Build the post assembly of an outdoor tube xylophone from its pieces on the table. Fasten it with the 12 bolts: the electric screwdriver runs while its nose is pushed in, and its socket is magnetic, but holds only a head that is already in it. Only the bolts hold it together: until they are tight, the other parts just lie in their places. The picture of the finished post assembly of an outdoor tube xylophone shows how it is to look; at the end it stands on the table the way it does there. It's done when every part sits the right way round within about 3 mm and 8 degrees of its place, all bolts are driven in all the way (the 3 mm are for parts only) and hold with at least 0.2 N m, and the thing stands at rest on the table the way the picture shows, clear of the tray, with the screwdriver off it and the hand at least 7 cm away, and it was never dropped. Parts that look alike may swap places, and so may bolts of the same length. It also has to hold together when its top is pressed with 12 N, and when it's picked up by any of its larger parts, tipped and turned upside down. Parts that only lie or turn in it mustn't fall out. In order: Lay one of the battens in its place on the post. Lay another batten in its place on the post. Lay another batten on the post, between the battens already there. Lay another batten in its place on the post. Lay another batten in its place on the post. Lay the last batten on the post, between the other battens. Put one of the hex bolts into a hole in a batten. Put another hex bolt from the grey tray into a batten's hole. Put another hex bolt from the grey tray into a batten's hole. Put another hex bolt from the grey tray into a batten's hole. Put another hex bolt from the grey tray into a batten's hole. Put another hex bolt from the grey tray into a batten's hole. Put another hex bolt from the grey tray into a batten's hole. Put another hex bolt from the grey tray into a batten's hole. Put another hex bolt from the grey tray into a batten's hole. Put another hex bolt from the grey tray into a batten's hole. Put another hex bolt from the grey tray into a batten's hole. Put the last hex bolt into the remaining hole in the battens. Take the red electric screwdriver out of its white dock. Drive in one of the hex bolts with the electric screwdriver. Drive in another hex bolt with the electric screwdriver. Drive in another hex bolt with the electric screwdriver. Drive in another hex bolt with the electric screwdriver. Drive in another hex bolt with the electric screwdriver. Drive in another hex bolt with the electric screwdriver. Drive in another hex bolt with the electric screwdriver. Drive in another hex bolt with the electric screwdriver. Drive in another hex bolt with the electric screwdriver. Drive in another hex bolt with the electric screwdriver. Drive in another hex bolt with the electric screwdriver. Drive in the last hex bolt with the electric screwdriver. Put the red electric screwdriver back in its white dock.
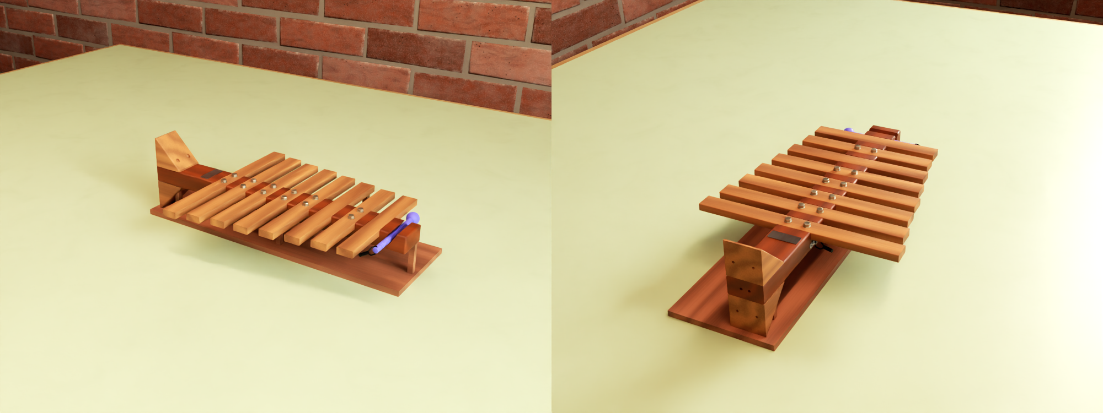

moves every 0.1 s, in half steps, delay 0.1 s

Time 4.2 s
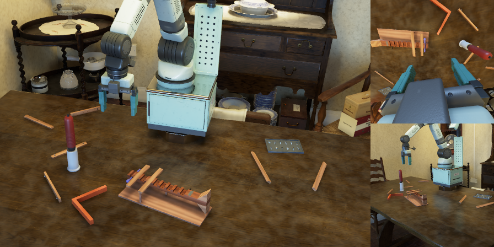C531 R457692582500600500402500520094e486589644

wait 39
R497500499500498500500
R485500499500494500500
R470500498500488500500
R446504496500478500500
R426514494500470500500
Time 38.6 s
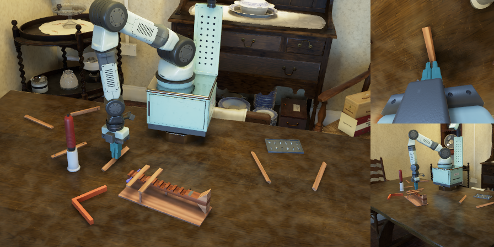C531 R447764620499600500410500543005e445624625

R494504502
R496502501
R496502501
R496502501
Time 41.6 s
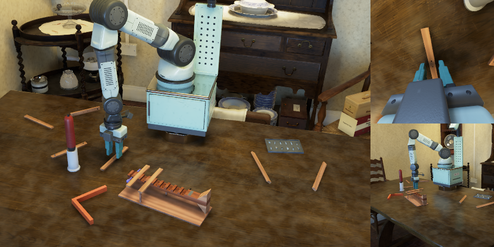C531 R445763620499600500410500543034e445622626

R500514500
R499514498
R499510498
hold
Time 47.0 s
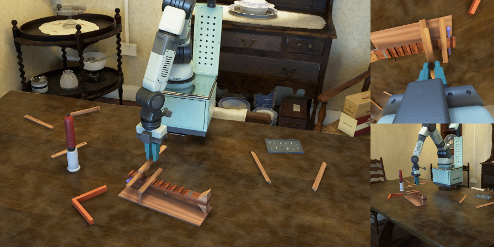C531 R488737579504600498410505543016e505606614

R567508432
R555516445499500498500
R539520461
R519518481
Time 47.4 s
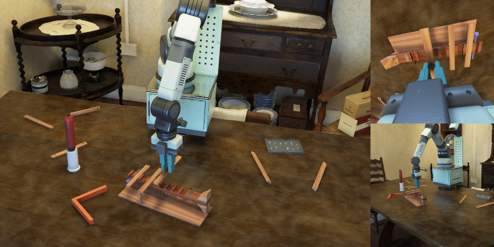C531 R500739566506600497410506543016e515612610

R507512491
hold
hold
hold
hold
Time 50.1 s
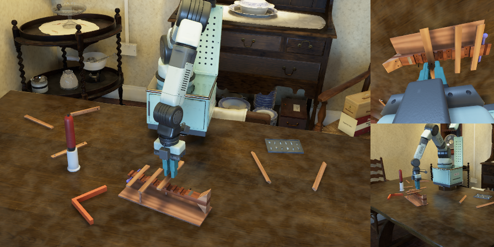C531 R502742565506600497410507543016e516615608

R501528497
R501526497
R499526498500502500500
R499524498
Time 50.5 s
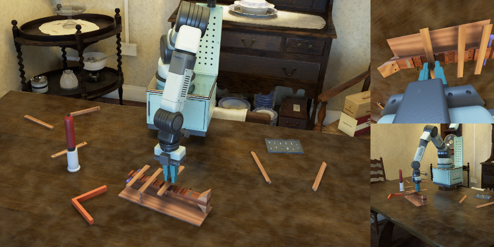C531 R502748564506600497410506543016e515619605

R501518497
R502514499
hold
hold
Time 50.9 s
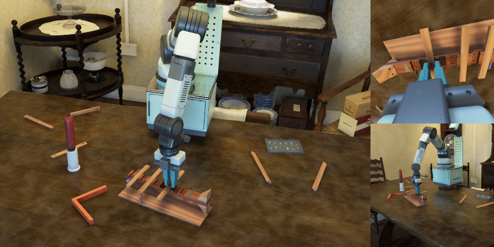C531 R503752564506600497410506544016e514622602

hold
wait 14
R497502499
R497506499
hold
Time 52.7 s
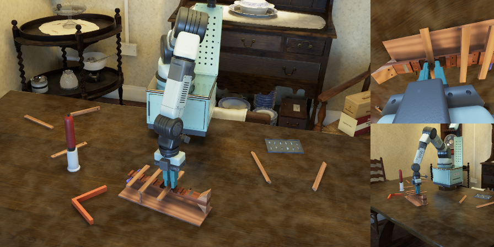C531 R502752564506600497410507544016e514622602

R500506500
hold
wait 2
R498502501500500500500
hold
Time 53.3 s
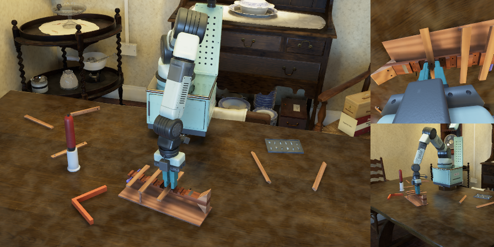C531 R502753564506600497410507544016e514623602

hold
R498502501
hold
R498504501501500504500
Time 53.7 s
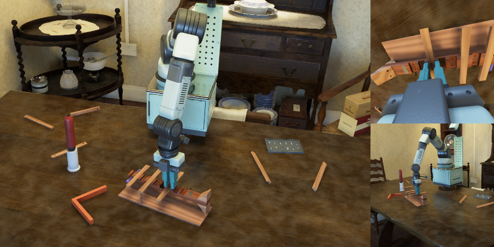C531 R502753564506600497410507544016e513623602

R498504501502500506500
R500504500503500508500
R500504500502500506500
R500502500501500504500
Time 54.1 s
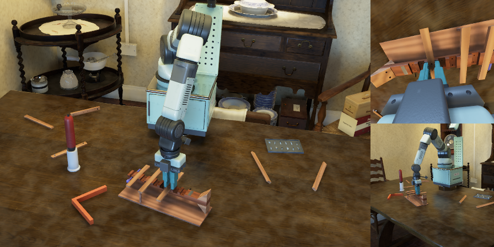C531 R502753564502600498410503544016e517624602

hold
hold
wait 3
Re466492499
hold
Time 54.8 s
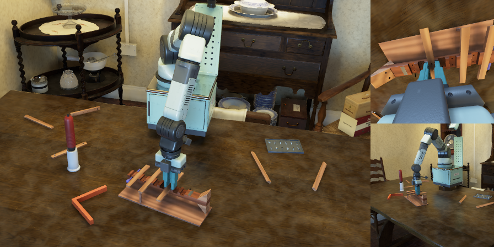C531 R502753564501600499410502544016e518624602

R500500500
hold
R500498500500500500514
R500498500500500500505
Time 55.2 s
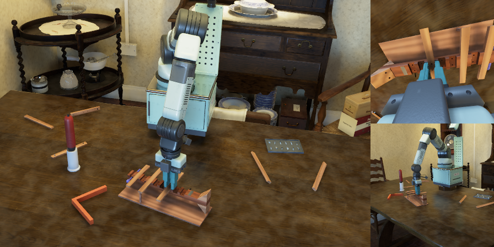C531 R502753564501600499410502544016e514623602

hold
hold
hold
R500498500
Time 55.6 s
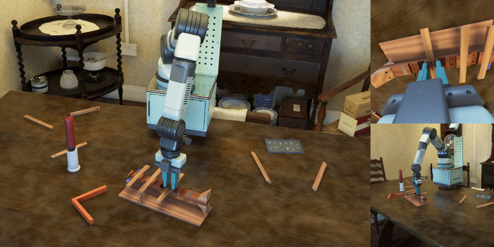C531 R502753564501600499410502544021e514623602

R500494500500500500533
R501486502
R502478506500500500536
R505472509
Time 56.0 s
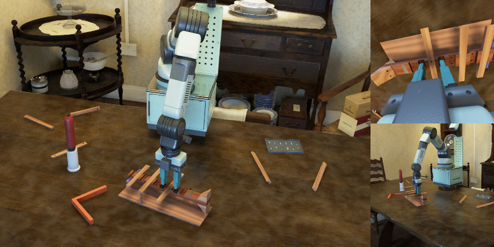C531 R502751564501600499410502544046e514622602

R506468513
R507474514
R506482511
R505490507
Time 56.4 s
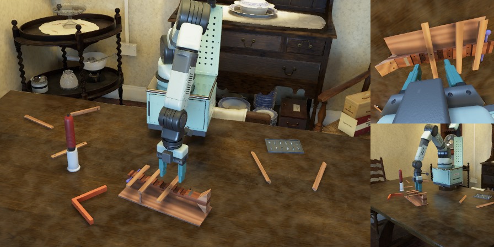C531 R503745567501600498410502544060e515617606

hold
hold
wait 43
R501498502500500500507
R511496507500496500500
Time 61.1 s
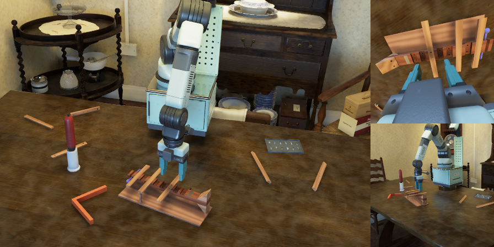C531 R504744567501600499410502544060e516616607

R527492516500492500514
R551486531500486500500
R572480543500482500506
R585482555501478502500
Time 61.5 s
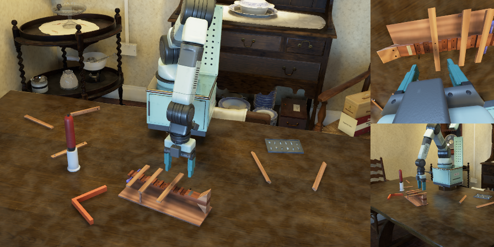C531 R511742572501600499407502537080e519613610

R591486561501476502505
R594490563502476499500
R596494562502478499506
R594496563500480500500
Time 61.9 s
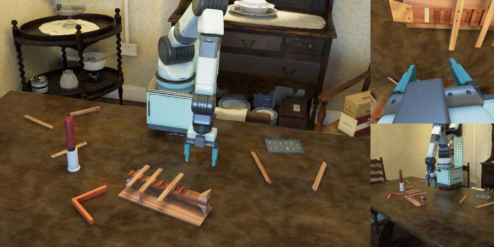C531 R530739584501600499402501521091e529608619

R589498562501482502503
R591498561500482500500
R593500561500480500500
R593504561500480500500
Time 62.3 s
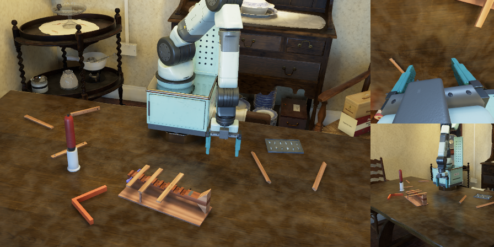C531 R550739598501600499400501507094e541606629

R591508561502480499500
R589510560502480499500
R589510560500478500500
R588516558500478500500
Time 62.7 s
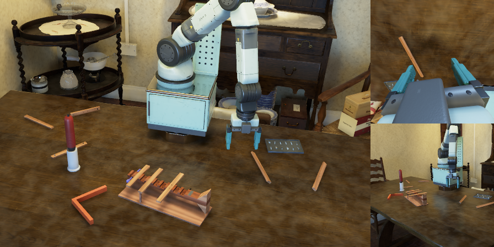C531 R569741610500600500400500492094e552607638

R581522550500480500500
R565522541500486500500
R543516527500492500500
R524508513
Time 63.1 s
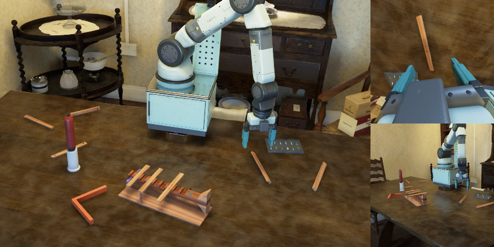C531 R584745620500600500402500480094e563611647

R508502504
hold
hold
hold
hold
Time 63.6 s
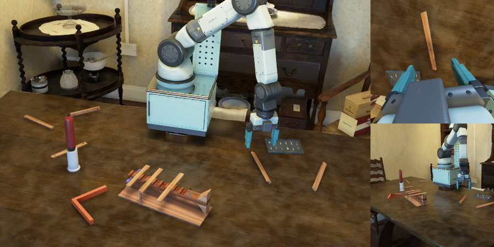C531 R586745621500600500402500479094e564613648

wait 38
R501504497500500500460
R502516493500500500460
R506532485500500500460
R510552473
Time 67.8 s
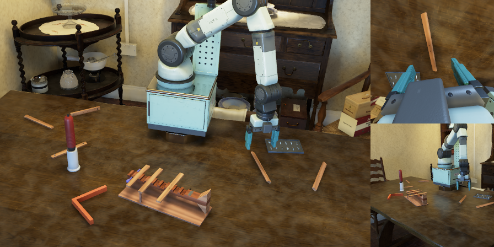C531 R587748620500600500402500479086e565614647

R510564469500502500460
R509560478500502500460
R507550485500500500460
R504532494499500498471
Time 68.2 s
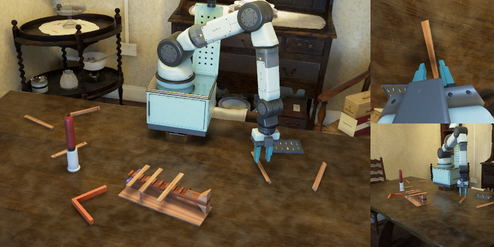C531 R589760615500600500402500480028e570624640

R502518499
R501506502500500500500
hold
hold
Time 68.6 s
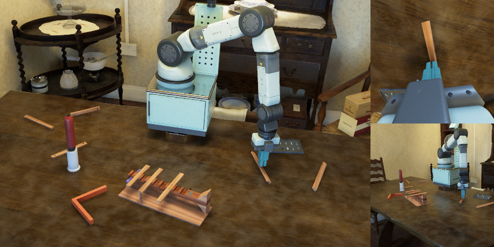C531 R589763615500600500402500480003e571628637

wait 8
R500502500
R497504499
R496506499
R496506499
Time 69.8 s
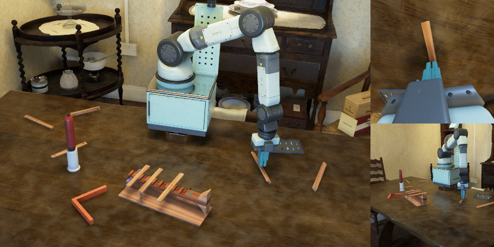C531 R589764615500600500402500480003e571628637

R496504499
R496504499
R496506499
R496506499
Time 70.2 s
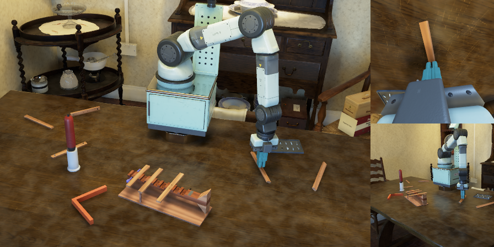C531 R588764615500600500402500480004e571629636

R496506499
hold
R500504500
R500502500500500500509
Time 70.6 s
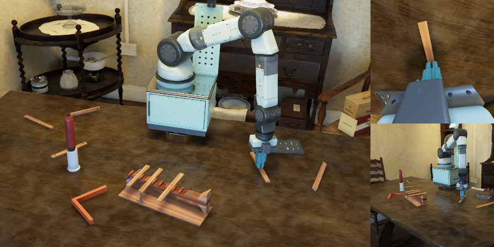C531 R587765614500600500402500480004e571629636

R500498500
R500494500499500498531
R500490500
R500488500
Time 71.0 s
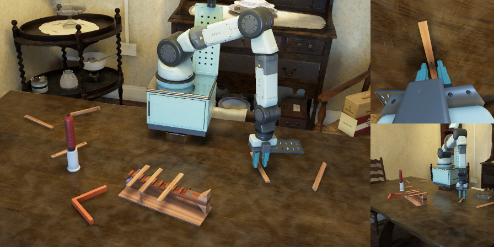C531 R587764614500600500402500480033e570629636

R500492500
R500496500
hold
hold
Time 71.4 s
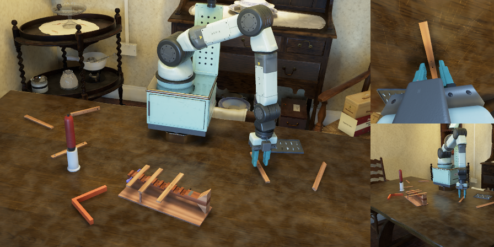C531 R587763614500600500402500480034e570627636

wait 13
R500502500500500500490
R502508499
R502512499
R500514500
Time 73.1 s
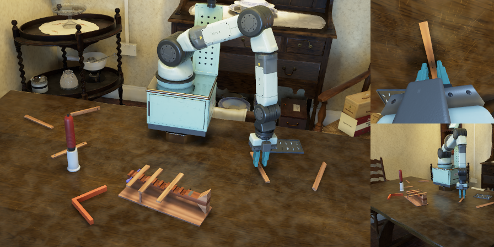C531 R587764614500600500402500480024e570628636

R500512500
R502510499
hold
hold
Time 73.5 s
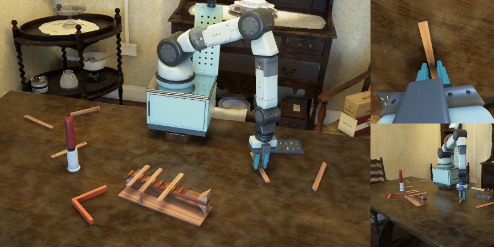C531 R587766614500600499402500480024e571630635

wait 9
R500500500500500500476
hold
hold
hold
hold
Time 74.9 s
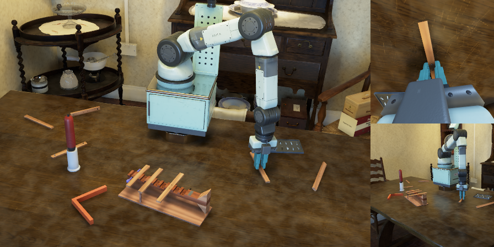C531 R587766614500600500402500480016e571630635

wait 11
R500492500
R497480499
R491460493500502500500
R480448484500506500500
R458440470502512499500
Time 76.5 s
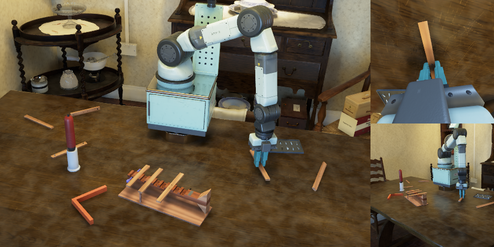C531 R586762614500600499402500480016e569626636

R443438456502518499500e450448490
R432442445499520498500
R425450441499522498500
R420460441501522497500
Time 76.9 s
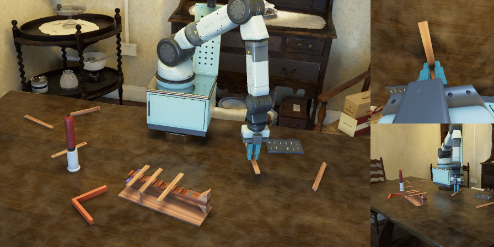C531 R575749605501600500400501492016e559616634

R420468441501520497500
R419474437499520498500
R419478437500520500500
R416482434500520500500
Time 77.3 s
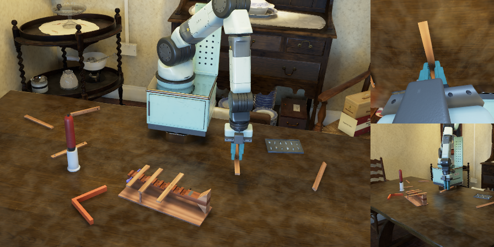C531 R559742593503600500400503507016e545610627

R418486433499518498500
R416490434499520498500
R420494439499520498500
R417502438497520499500
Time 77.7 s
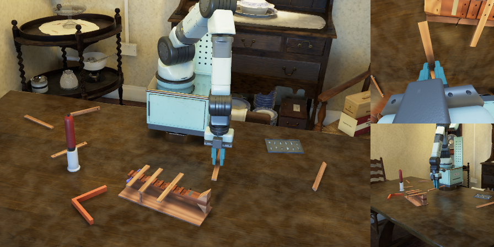C531 R541739579504600499402505521016e534609620

R417512438497522499500
R419522437499522498500
R425530441499520498500e463540454
R442536455499514498500
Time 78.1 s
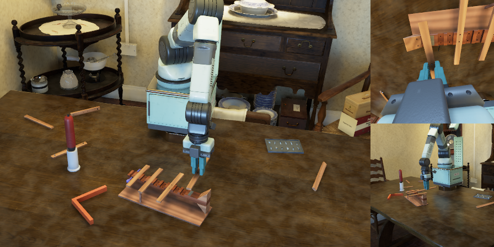C531 R523741565505600498407506536016e524614611

R460536470497510499500
R475530483
R490518495
R499508498
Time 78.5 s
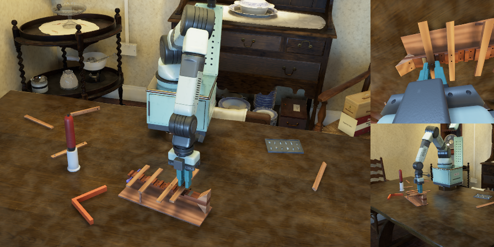C531 R514748558506600496410507544016e519621604

hold
hold
hold
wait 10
R500504500
